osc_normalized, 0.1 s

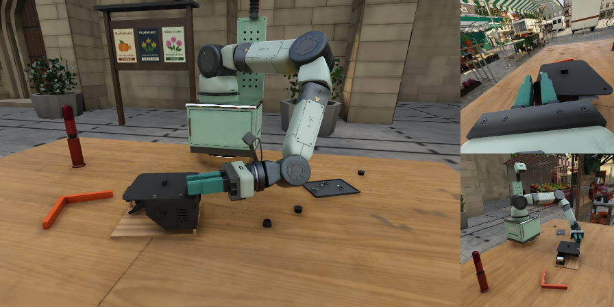R 486 45 120, 42 -90 -4, -91 -42 0, 19. Camera 934 229 353, -92 -21 -32, -22 97 0

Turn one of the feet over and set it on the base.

[-0.002, 0.000, -0.009, 0.000, 0.000, 0.000, 1.00]
